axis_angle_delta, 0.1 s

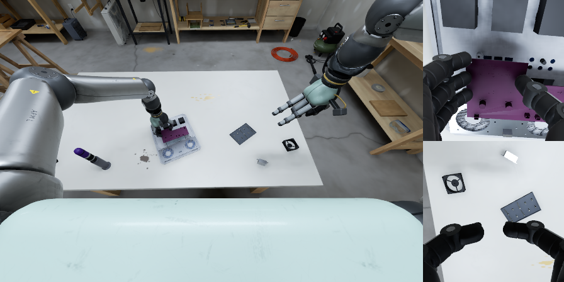R 459 -336 357, 0 0 -100, -18 98 0, 18, tips 0 -19 129, 23 99 132, 0 17 130, -23 103 129. L 594 277 64, 0 2 -100, 42 -91 -2, 47, tips 0 33 145, 23 -32 147, 0 -32 147, -23 -31 147. Base. Head 0 60. Camera 122 -1 762, 50 0 -87, 0 -100 0

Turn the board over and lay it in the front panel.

right position: 0.0 0.0 0.0; thumb: 0.0 0.0 0.0; index: 0.0 0.3 -0.3; middle: 0.0 0.1 0.0; ring: 0.0 0.0 0.0
left position: 0.0 0.0 -0.2; rotation: -0.41 0.91 0.00 1.2; gripper: 3.3; thumb: 0.0 -1.4 -0.3; index: 0.0 0.8 -0.1; middle: 0.0 0.8 -0.1; ring: 0.0 0.7 -0.1
base: 0.0 0.0 0.0
